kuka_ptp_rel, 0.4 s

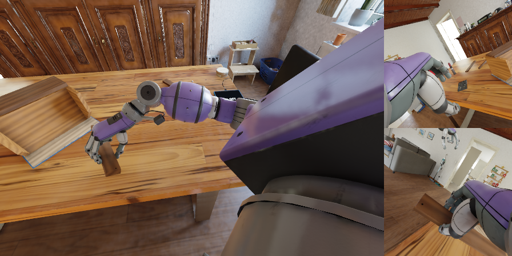R joints 57 49 -34 102 104 -56 -47, 482 -113 164, 4 44 -90, 33 84 43, 30, tips 15 23 124, 24 69 125, 6 69 125, -10 43 56. L joints 35 65 12 121 54 -56 28, 539 350 341, 52 -13 -85, -85 0 -52, 59, tips 15 -10 124, 24 -84 125, 6 -84 125, -10 -40 66. Torso joints 428. Base. Head -53 47. Camera 136 -64 549, 41 -55 -73, -80 -60 0

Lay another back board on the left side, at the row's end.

R: PTP_REL {A1 15.51, A2 -11.30, A3 -9.14, A4 -3.16, A5 -13.11, A6 -4.83, A7 17.88}
R: GRIP(15.3)
L: GRIP(59.5)
